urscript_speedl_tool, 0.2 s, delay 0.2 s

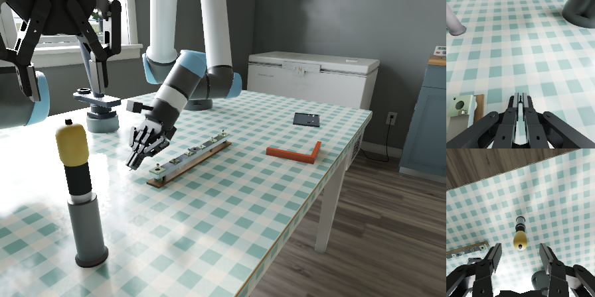R -176 66 345, 0 100 1, -75 0 -67, 63. L -200 310 654, -44 73 -52, -77 0 64, 6. Camera 342, 1 39 92, 100 -3 0

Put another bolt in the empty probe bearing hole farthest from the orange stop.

speedl(in_tool([0.000, 0.000, 0.000, 0.00, 0.00, 0.00]), a=5) # right
rq_move(68) # right
speedl(in_tool([-0.001, -0.001, -0.002, 0.00, 0.00, 0.00]), a=5) # left
rq_move(255) # left
